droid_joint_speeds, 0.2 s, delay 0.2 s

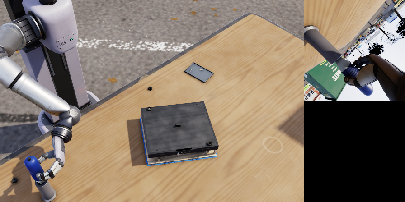R joints 123 37 28 93 -146 -83 40, 588 -390 919, -4 -99 -14, 100 -4 -2, 31, tips 14 18 104, 18 62 105, 4 62 105, -10 62 103. Torso joints 646. Base. Camera 1143 -439 1788, -47 44 -77, 67 75 1

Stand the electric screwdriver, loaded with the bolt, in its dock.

[0.00, 0.00, 0.00, 0.00, 0.00, 0.00, 0.00, 0.80, -0.006, 0.000, 0.000, 0.000, 0.000, 0.000, 0.000, 0.000, 0.000, 0.000, 0.000, 0.000, 0.000, 0.000, 0.000, 0.00]
